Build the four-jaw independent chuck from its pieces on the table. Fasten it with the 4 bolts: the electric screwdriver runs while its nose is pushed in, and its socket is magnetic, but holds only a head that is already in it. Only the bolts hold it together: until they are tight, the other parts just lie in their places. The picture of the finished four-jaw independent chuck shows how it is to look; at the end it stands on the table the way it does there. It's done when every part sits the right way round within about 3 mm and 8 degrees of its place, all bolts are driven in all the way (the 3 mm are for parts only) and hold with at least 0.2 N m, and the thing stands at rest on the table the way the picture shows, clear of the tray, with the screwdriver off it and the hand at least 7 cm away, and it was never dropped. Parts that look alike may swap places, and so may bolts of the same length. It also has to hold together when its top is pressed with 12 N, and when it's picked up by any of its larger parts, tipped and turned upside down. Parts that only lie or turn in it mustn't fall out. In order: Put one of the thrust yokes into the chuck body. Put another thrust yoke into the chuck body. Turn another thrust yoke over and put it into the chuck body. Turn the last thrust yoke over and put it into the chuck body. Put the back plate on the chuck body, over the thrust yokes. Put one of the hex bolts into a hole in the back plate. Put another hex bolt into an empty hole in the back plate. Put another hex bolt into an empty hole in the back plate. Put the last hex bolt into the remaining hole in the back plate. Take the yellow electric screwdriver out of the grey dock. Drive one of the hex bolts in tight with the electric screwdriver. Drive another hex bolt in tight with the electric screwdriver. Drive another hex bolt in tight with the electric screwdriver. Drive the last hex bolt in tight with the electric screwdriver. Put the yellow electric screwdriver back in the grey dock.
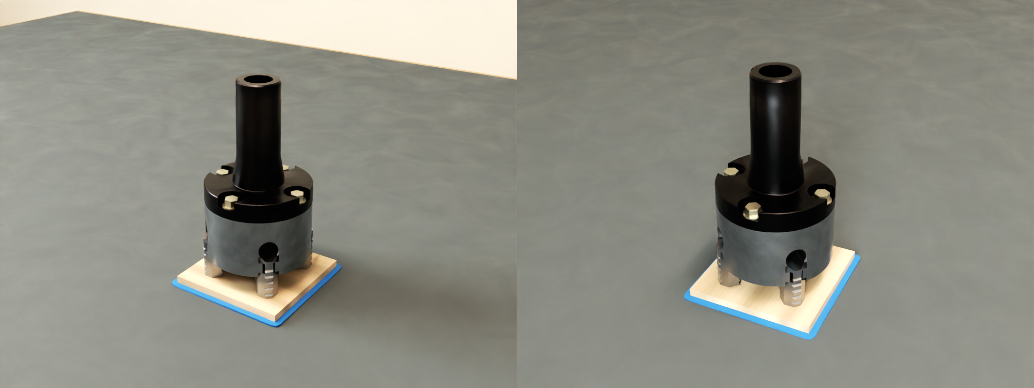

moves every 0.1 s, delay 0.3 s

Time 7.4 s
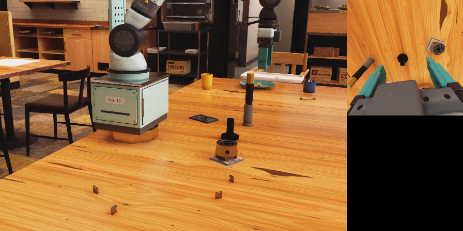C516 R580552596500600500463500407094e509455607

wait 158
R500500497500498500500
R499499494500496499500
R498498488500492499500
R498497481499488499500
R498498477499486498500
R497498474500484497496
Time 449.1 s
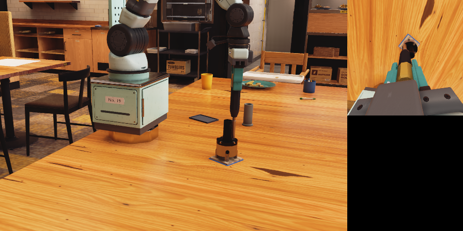C516 R551566567500600500501500400030e497451592

R484492506
R482496502
R483500497
R487502496
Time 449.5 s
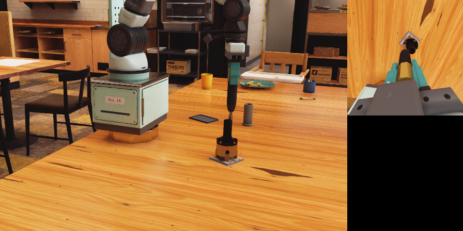C516 R546561569500600500501500400030e492448595

R493503496
R497503497
hold
R500500500
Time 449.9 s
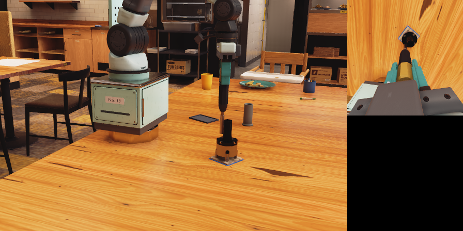C516 R541562568500600500501500400030e489447595

hold
hold
hold
hold
hold
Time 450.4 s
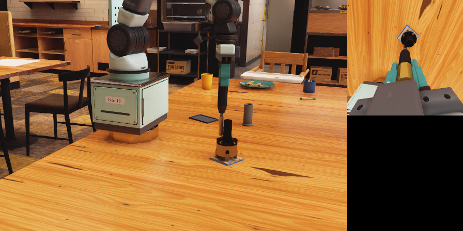C516 R541563567500600500501500400030e490447595

hold
R500501500
R500503500
R500504500
R500504500
R500504500
R500503500
R500504500
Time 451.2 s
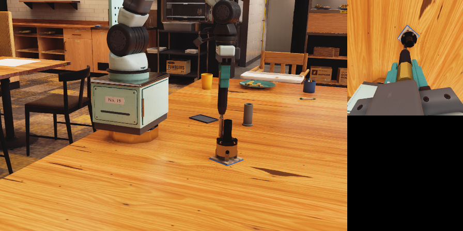C516 R541565567500600500501500400030e491448594

hold
hold
hold
R500501500
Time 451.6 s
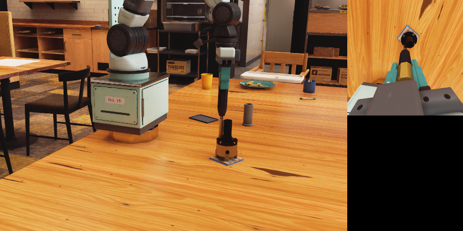C516 R541566567500600500501500400030e492448594

R500503500
hold
hold
R500502500
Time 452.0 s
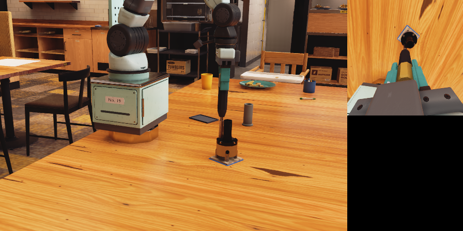C516 R541566567500600500501500400030e492448593

R500503500
hold
hold
R500503500
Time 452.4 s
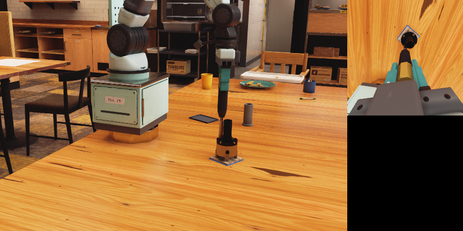C516 R541567567500600500502500400030e492448593

hold
hold
hold
hold
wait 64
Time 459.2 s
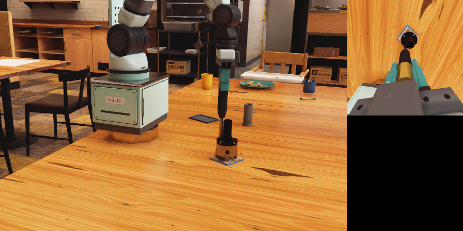C516 R541567567500600500501500400030e492448593

hold
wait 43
R499500500
R499497500
R500493501
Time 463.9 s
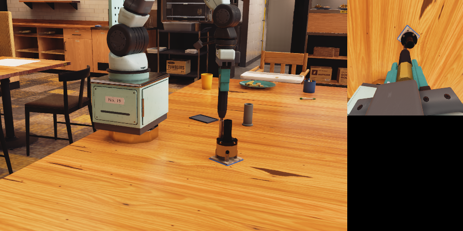C516 R541567567500600500501500400030e492448593

R499490500
R496487496
R494488491
R493491485
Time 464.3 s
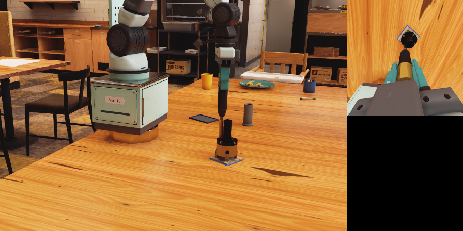C516 R541564567500600500501500400030e490447594

R495495482
R500499482
R505501486
R505502492
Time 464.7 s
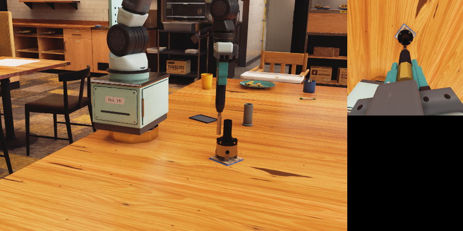C516 R538561562500600500501500400030e488447593

R504503497
R502502499
hold
R500500500
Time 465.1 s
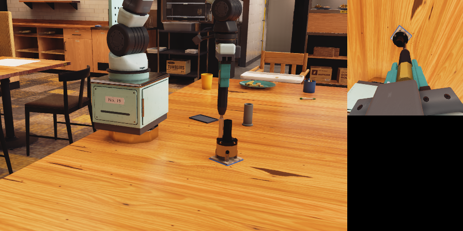C516 R540562558500600500501500400030e490448591

hold
hold
hold
hold
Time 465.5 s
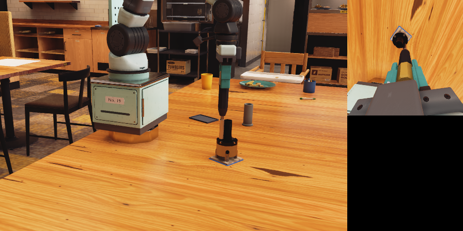C516 R540563558500600500501500400030e491448591

hold
R500500499
R500502499
R500503499
R500504499
R500504500
R500504500
R500504500
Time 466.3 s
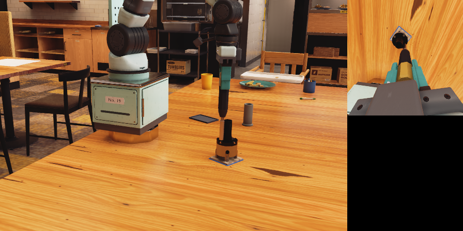C516 R540564557500600500501500400030e492449590

R500504500
hold
R500503500
hold
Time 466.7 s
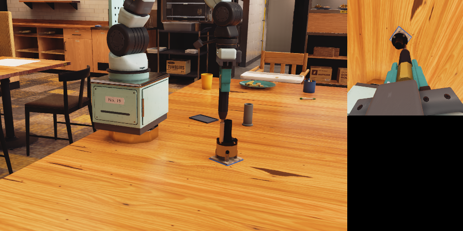C516 R540566557500600500501500400030e492450589

R500501500
R500503500
hold
hold
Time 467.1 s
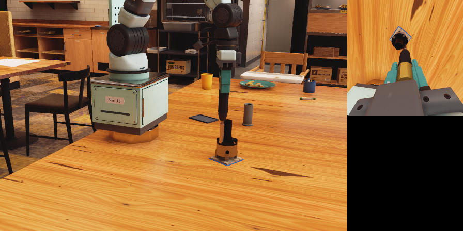C516 R540566557500600500501500400030e493450589

R500503500
hold
hold
hold
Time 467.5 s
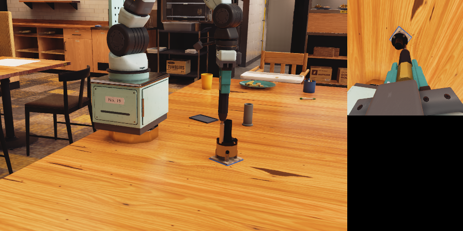C516 R540567557500600500502500400030e493450589

R499503500
hold
R500503500
hold
hold
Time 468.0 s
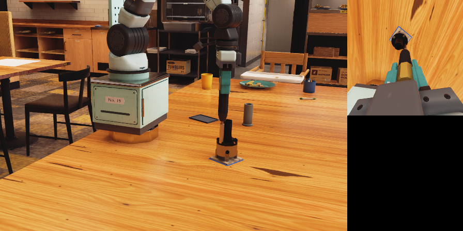C516 R540567557500600500502500400030e493450589

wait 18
R500502500
R499500500
R499497500
R500493500
R502489498
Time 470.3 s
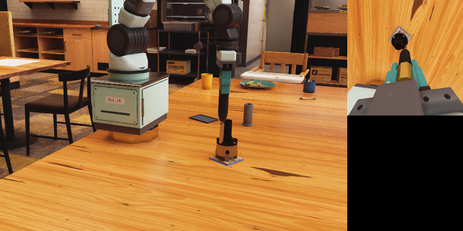C516 R540567557500600500502500400030e493450589

R505485495
R509488494
R515492494
R518497497
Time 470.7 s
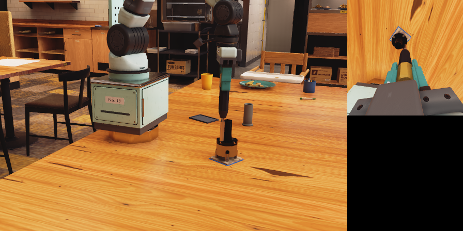C516 R541563556500600500501500400030e491449590

R518500502
R514502505
R509502505
R504502504
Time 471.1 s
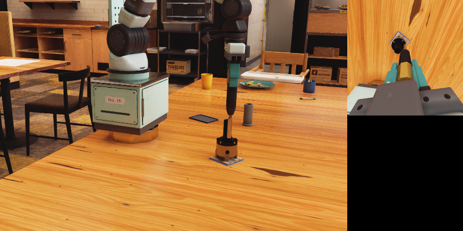C516 R548561555500600500501500400030e495451589

R501502502
hold
hold
hold
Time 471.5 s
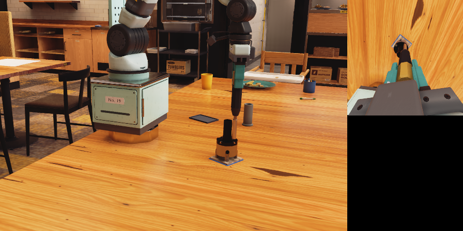C516 R551563557500600500501500400030e497452589

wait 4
R500501499
R500503499
R499504500
R499504500
R500504500
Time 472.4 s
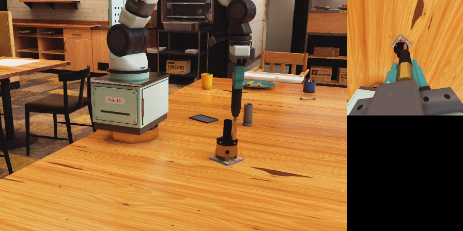C516 R551564556500600500501500400030e497452588

R501504500
R500505500
hold
hold
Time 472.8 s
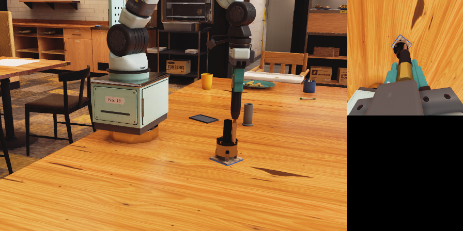C516 R550565557500600500501500400030e498453588

hold
R500501500
R500502500
R500503500
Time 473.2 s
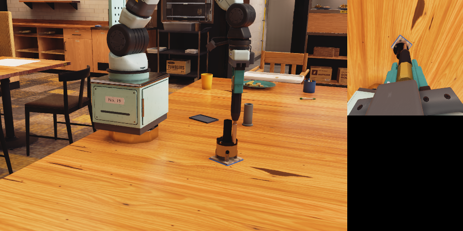C516 R550566557500600500501500400030e498453587

R500503500
R500503500
hold
R500503500
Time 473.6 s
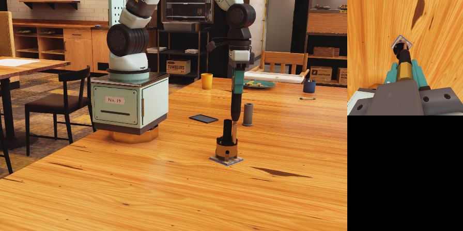C516 R550567557500600500501500400030e499453587

hold
R500503500
hold
hold
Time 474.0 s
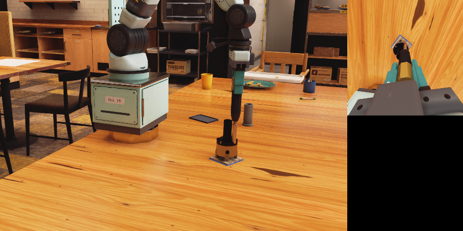C516 R551567557500600500502500400030e499453587

R500503500
hold
hold
Re499501496
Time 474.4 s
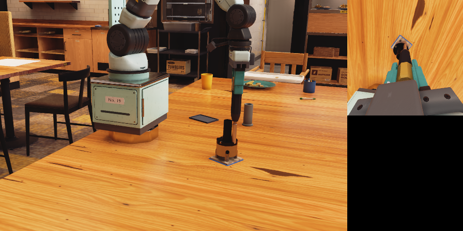C516 R551567557500600500502500400030e499453587

hold
hold
hold
hold
hold
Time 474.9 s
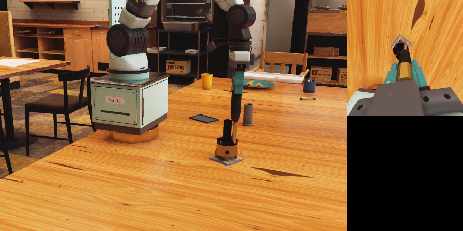C516 R551567557500600500501500400030e498453586

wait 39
R499502500
R499500500
R500496500
R501492499
R503487497
